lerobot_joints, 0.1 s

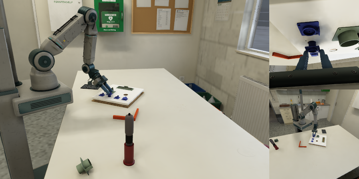R joints 1 46 16 136 -107 57 -3, 457 -63 69, 35 -64 -69, 88 48 0, 30. Torso joints 541. Base. Camera -253 -1186 569, 60 72 -34, 77 -64 2
{"j1.pos": 0.8, "j2.pos": 46.3, "j3.pos": 15.6, "j4.pos": 135.8, "j5.pos": -106.7, "j6.pos": 57.5, "j7.pos": -3.1, "grip.pos": 28, "t1.pos": 540.5, "forward.pos": 0.0, "left.pos": 0.0, "turn_left.pos": 0.0}

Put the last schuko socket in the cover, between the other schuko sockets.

{"j1.pos": 0.7, "j2.pos": 46.7, "j3.pos": 15.6, "j4.pos": 135.6, "j5.pos": -106.7, "j6.pos": 57.6, "j7.pos": -2.9, "grip.pos": 19, "t1.pos": 540.5, "forward.pos": 0.0, "left.pos": 0.0, "turn_left.pos": 0.0}
